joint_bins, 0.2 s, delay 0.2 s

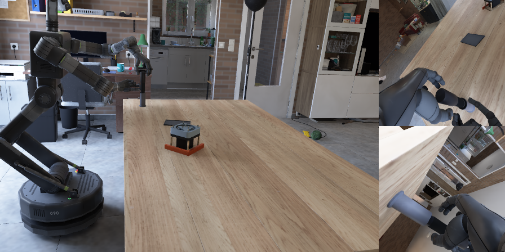R joints 60 4 -101 92 -39 -72 11, 506 122 120, 97 -25 1, 25 97 0, 51, tips 15 14 124, 23 80 125, 6 80 125, -10 40 66, -21 39 60. L joints 80 40 -66 103 65 -74 30, 533 114 223, 0 0 -100, -87 50 0, 56, tips 15 -11 124, 24 -82 126, 6 -82 125, -10 -41 66, -21 -39 59. Torso joints 270. Base. Camera 427 -1956 536, 20 93 -31, 98 -19 5

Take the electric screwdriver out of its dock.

129 129 129 126 128 132 129 137 128 128 128 128 128 128 128 128 128 128 128 128 128 128 128 125 128 127 128 126 130 128 149 128 128 128 128 128 128 128 128 128 128 128 128 128 128 128 128 128 128 128
